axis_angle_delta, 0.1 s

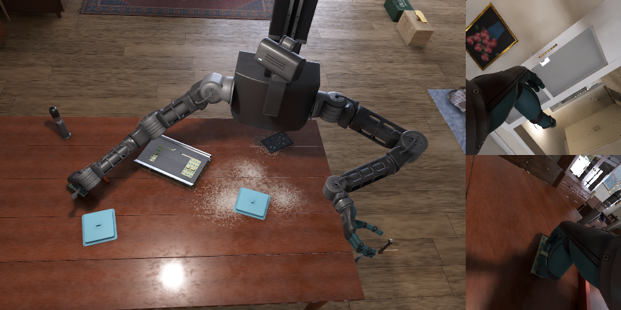R 373 -796 -1, -3 -5 -100, -48 -88 5, 7, tips 17 31 106, 18 63 108, 6 44 74, -10 40 66. L 577 389 375, 42 91 0, -91 42 0, 75, tips 15 -2 125, 21 -92 126, 4 -92 125, -12 -92 122. Base. Camera 1093 -94 1419, -60 -2 -80, -14 99 8

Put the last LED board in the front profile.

right position: 0.0 0.0 -0.1; gripper: 0.1; thumb: 0.0 0.4 0.1; index: 0.0 -0.5 0.0; middle: 0.0 0.0 0.0; ring: 0.0 0.0 0.0
left position: 0.0 0.0 0.0; gripper: 7.5; thumb: 0.0 0.0 0.0; index: 0.0 0.0 0.0; middle: 0.0 0.0 0.0; ring: 0.0 0.0 0.0
base: 0.0 0.0 0.0
